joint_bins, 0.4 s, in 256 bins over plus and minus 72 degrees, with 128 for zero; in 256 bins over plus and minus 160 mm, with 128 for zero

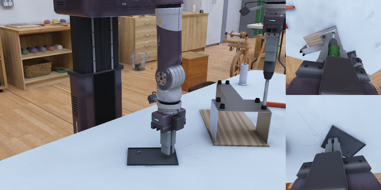R joints -1 94 -1 83 3 4 2, 430 -180 791, 0 0 -100, -7 -100 0, 7. L joints -9 65 -2 72 -1 43 23, 579 110 1050, 3 1 -100, 24 -97 0, 32. Torso joints 914. Base. Camera 942 -804 1231, -67 67 -32, 71 71 1

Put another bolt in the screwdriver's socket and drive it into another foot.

128 128 128 129 129 127 166 17 128 127 128 129 128 128 128 60 128 128 128 128
